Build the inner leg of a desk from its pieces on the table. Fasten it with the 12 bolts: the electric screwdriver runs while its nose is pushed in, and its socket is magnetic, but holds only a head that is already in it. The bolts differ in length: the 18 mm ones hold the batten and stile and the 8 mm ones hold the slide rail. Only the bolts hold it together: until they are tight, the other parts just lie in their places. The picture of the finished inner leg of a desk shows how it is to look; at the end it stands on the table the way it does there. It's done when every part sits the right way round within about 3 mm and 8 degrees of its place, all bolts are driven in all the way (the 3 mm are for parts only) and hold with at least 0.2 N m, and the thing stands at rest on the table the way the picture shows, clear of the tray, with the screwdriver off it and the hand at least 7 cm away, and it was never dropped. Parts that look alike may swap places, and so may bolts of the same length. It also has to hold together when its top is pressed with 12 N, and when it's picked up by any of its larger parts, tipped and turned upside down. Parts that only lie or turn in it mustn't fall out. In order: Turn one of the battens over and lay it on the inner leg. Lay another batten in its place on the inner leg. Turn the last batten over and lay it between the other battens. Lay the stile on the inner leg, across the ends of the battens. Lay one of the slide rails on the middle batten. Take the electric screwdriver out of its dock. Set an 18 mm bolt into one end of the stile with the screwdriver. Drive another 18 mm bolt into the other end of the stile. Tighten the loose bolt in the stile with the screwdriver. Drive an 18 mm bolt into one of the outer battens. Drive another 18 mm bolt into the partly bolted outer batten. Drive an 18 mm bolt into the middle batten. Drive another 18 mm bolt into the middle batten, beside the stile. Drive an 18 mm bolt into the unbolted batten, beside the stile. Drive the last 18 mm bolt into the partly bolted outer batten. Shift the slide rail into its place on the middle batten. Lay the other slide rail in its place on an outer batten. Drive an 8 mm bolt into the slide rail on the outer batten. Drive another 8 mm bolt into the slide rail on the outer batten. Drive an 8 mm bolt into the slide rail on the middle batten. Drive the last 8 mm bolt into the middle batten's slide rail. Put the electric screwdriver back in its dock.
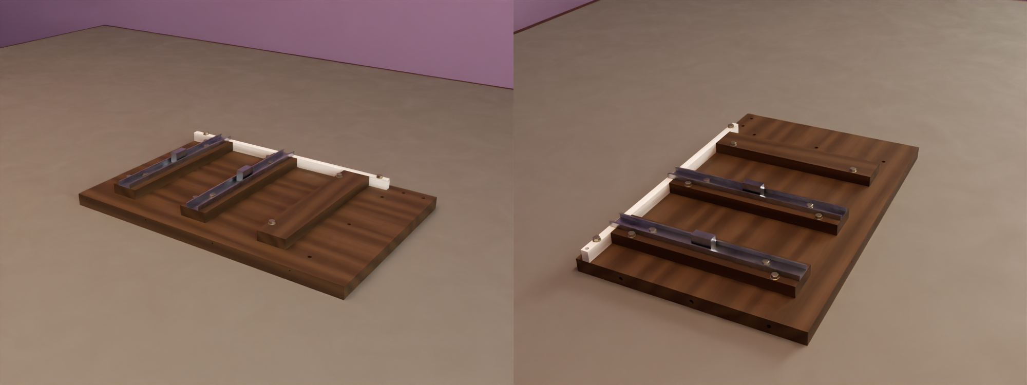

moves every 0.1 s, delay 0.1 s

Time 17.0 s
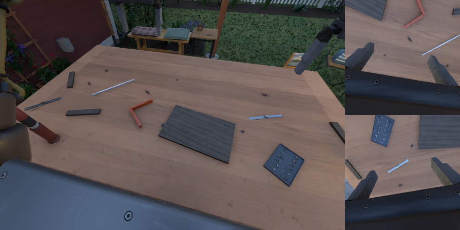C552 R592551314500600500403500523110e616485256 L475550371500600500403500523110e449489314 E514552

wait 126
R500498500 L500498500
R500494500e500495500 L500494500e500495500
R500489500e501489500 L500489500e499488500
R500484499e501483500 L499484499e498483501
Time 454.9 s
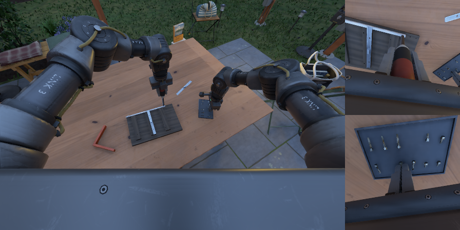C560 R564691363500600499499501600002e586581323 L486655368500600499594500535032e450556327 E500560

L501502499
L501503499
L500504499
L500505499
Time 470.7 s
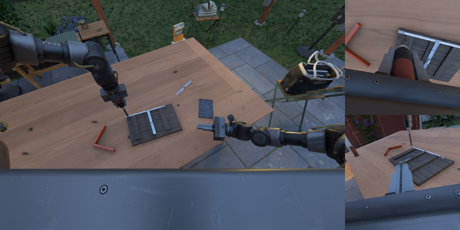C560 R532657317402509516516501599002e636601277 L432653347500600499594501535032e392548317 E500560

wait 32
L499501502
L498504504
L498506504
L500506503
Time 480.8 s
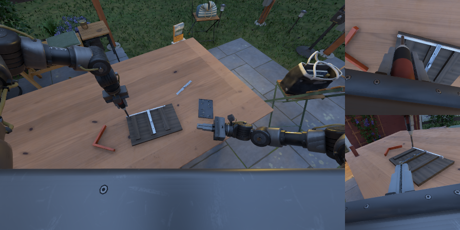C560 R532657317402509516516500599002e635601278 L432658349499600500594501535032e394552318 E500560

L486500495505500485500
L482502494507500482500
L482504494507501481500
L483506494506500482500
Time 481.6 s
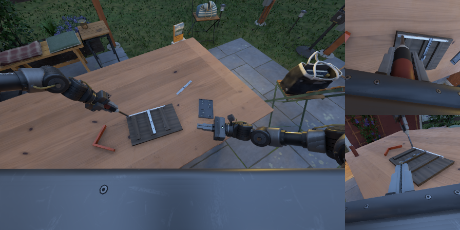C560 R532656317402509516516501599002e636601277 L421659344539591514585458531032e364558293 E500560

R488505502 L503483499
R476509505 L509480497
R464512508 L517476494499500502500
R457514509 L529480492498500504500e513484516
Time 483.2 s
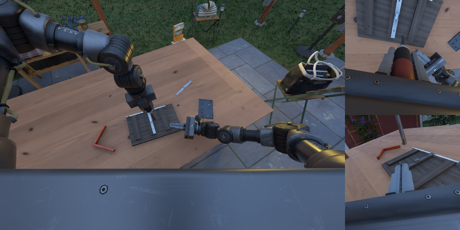C560 R498668323402509516516501599002e609618288 L476635329512599505593487534032e413538324 E500560

L545491488497500506500
L540493488498500506500
L532495489499500505500e546493498
L518501494
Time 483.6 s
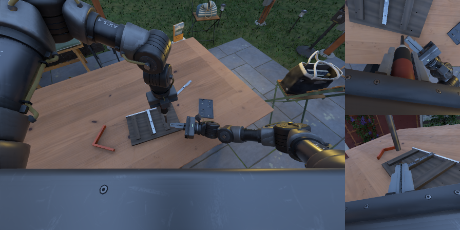C560 R498667323402509516516501599002e609618288 L494631324503600501594497534032e438535327 E500560

L506507499
L499507500499500500500
hold
hold
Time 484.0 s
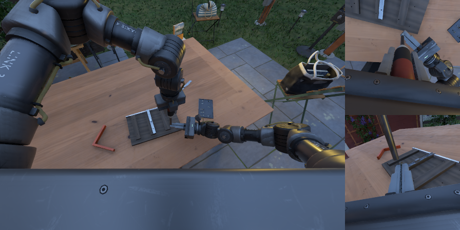C560 R498668324402509516516501599002e609618288 L499633322500600500594500534032e445536326 E500560

hold
hold
hold
hold
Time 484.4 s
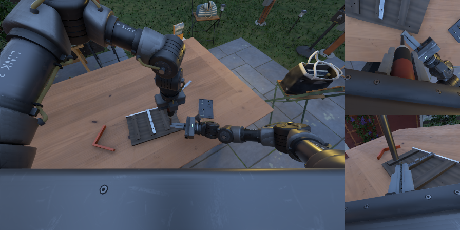C560 R498668324402509516516500599002e609618288 L499633322500600500594500534032e445536327 E500560

hold
hold
hold
hold
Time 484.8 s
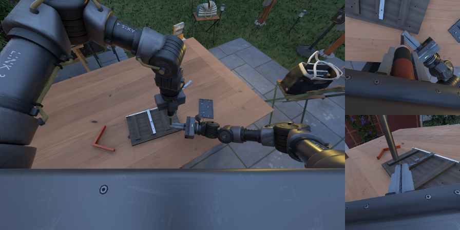C560 R498668323402509516516501599002e609618288 L499633322500600500594500534032e445536326 E500560

hold
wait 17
L500500500
L500502502
L499504504
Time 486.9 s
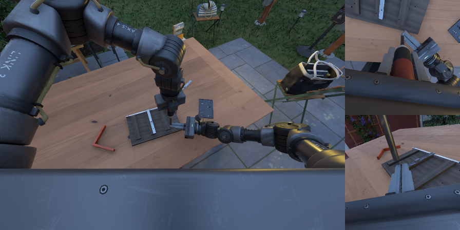C560 R498668324402509516516501599002e609618288 L499634323500600500594500534032e445536327 E500560

L499505503
L500505502
L500505501
L500506500
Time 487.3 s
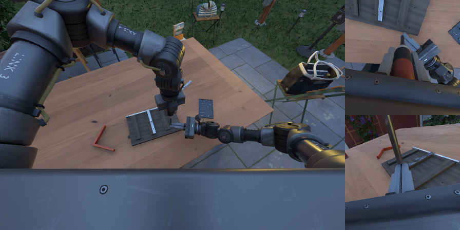C560 R498668323402510516516501599002e609618288 L499636324500600500594500534032e445537327 E500560

L500506499
L500506499
hold
hold
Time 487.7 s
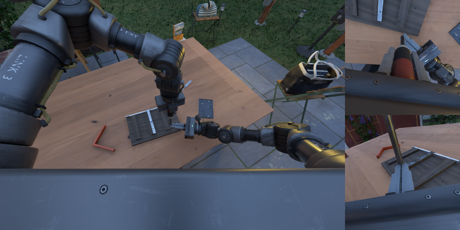C560 R498668323402510516516501599002e609618288 L499637324500600500594500535032e445539327 E500560

L500503499
hold
hold
hold
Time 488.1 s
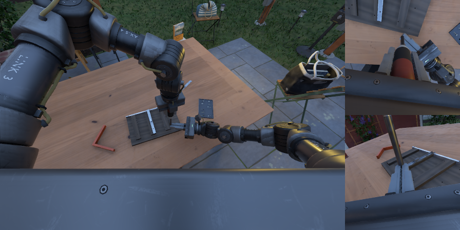C560 R498668324402510516516501599002e609618288 L499638324500600500594500535032e445539327 E500560

hold
L500502499
L500499499
L500496499
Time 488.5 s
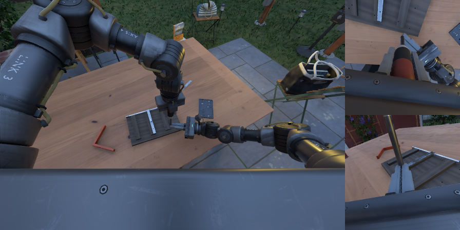C560 R498668324402510516516501599002e609618288 L499637324500600500594500535032e445539327 E500560

L500497499
L500499499
L500499500
hold
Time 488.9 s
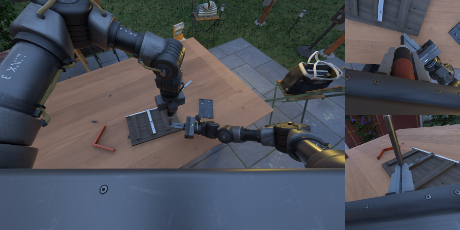C560 R498667324402509516516500599002e609618288 L499636324500600500594500534032e445538327 E500560

hold
hold
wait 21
R500500500500500500514
R500500500500500500511
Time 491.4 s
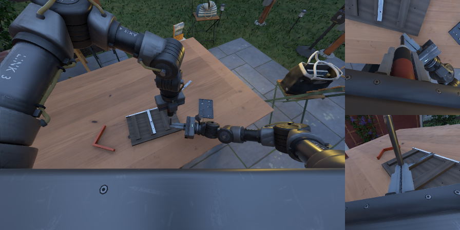C560 R498667324402509516516500599002e609618288 L499637324500600500594500534032e445538327 E500560

hold
hold
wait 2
R501500499
R504500499
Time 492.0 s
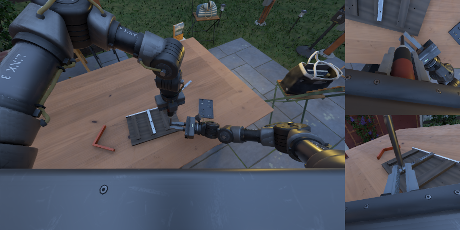C560 R498668324402509516516501599013e609618288 L499636324500600500594500534032e445538327 E500560

R509500498
R514499497 L500497500
R515499496
R512499497
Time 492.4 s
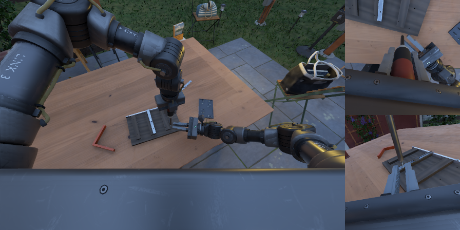C560 R503667323402509516516501599013e612617287 L499636324500600500594500534032e445538327 E500560

R509500501500500498500 L499499502
R509502506499500495500 L496501507
R515504513498500489500 L490503517
R523506519497500483500 L485505528
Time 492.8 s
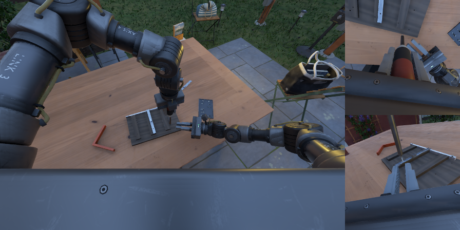C560 R507668324402514516516501599013e615614287 L498636326500600500594500534032e444538327 E500560

R530508526496500477500 L481506537
R535509530495500473500 L479508540
R539509532494500471500 L477509543e489504501
R539509531494500471500 L476509543
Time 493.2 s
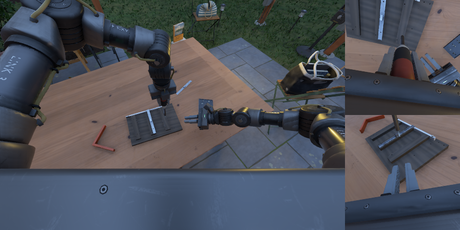C560 R521672335414548514517501599013e621600295 L489640342500600499594500534032e438540327 E500560

R539509532494500470500 L479510539
R540509533494500470500 L482515533
R541508533495500470500 L488516522
R541507533495500470500 L494515510
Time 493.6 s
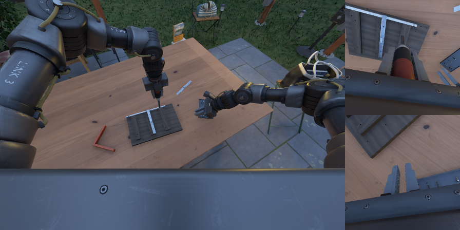C560 R538676349442581509518501598013e618584307 L481646358500600500594500535032e436545328 E500560

R541504532494501470500 L499510501
R541503531494501469500
R537506528495500472500
R531512522496500477500
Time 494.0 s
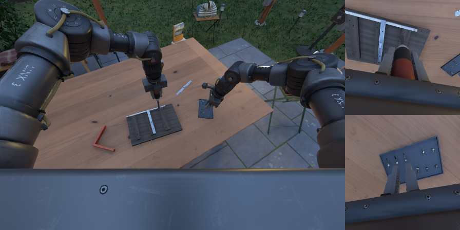C560 R556678363481598503519501598013e602574320 L480650359500600500594500534032e437549328 E500560

R521516513498500484500
R509516505 L501499500
R502511500
hold
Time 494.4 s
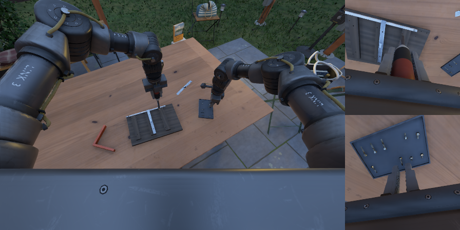C560 R564684368500600500519500598013e586576324 L480650359500600500594500534032e437548328 E500560

R499502499
hold
R499500500
hold
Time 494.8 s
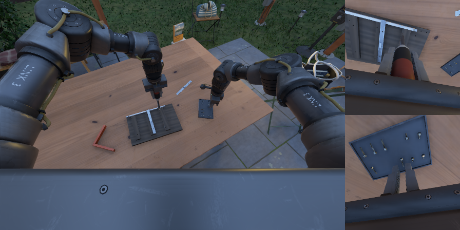C560 R564685368500600500519500598013e585577324 L480650359500600500594500534032e437549328 E500560

hold
hold
hold
hold
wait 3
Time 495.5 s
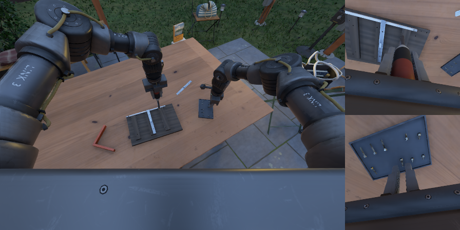C560 R564685368500600500519500598013e585577324 L480650359500600500594500534032e437549328 E500560

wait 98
R500501500500500500496 L500500500
R501505500 L500503500
R502509499 L500506501
R501513499500501499500 L499506501
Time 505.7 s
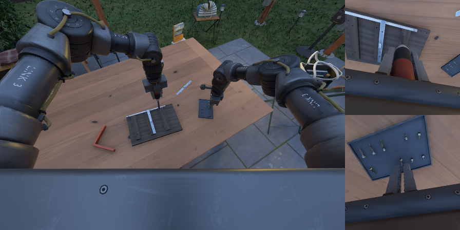C560 R564686368500600500519500598008e584578324 L480651359500600500594500534032e437549328 E500560

R501513499 L499505500
R500510499 L500505500
R501505500 L500504500
L500503499
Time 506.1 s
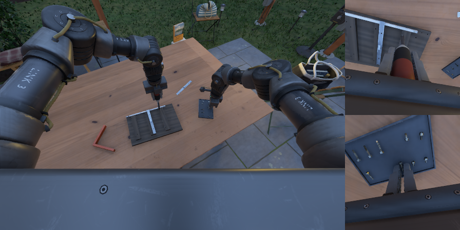C560 R564691368501600500520500598008e581582323 L480654360500600500594500534032e438551328 E500560

L500502500
L500501500
hold
hold
R500502499500500500497
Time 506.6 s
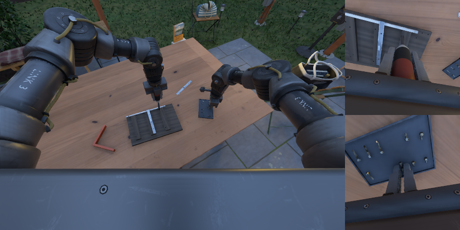C560 R564691368500600500520500598008e581582323 L480655360500600500594500534032e438552328 E500560

hold
hold
hold
R501502499499500500497
hold
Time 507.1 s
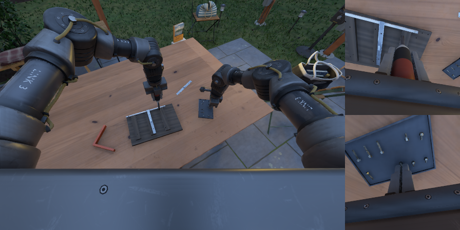C560 R564691368500600500520500598002e581582323 L480655360500600500594500534032e438552328 E500560

hold
hold
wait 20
R500499499 L501501500
R500493499 L501503500
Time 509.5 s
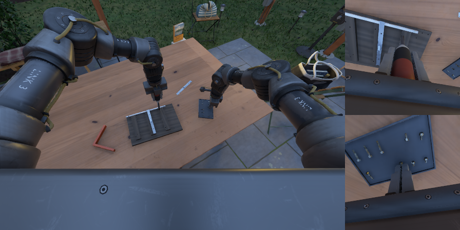C560 R564691368500600499520501598002e581582323 L480655360500600500594500534032e438552328 E500560

R497483495501500504500 L501504500
R492473487502500510500 L500504500
R485472478503499518500 L500504500
R479477471504499525500e566489478 L501504500
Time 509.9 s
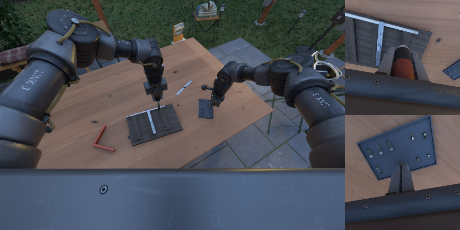C560 R562683365491600502520500598002e591577323 L480656360500600500594500535032e439553328 E500560

R477482467504499529500 L501504500
R476483466505499530500 L500504500
R476483467505500530500 L500504500
R476483467505500530500
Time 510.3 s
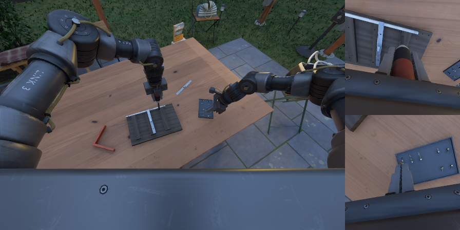C560 R552675350452588508518501598002e617575311 L480656360500600500594501535032e439554328 E500560

R476483466505499530500 L500504500
R477483466506499530500
R479482466506500530500
R480481466506500530500 L500504500
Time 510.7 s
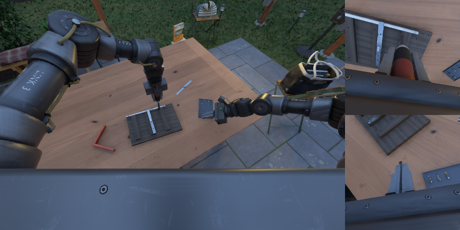C560 R542667336420559513517501599002e632584295 L480657360500600500594500535032e439554329 E500560

R480480467505500530500
R481481468505500528500 L500504500
R484484473505500523500 L500504500
R489488480504500517500
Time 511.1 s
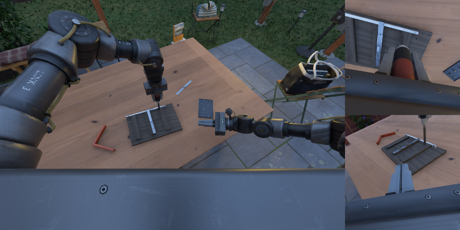C560 R534659322404522516517501599002e636596282 L480657360500600500594500535032e439554329 E500560

R494494489502500510500 L500504500
R498498495
hold
L500504500
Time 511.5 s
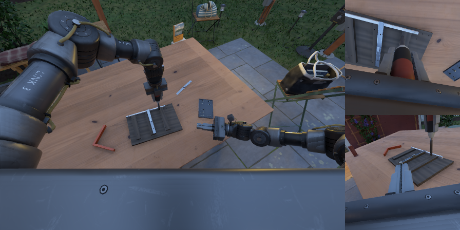C560 R532656318402509517517500599002e635601277 L480657360500600500594500535032e439554329 E500560

hold
L500504500
hold
L500504500
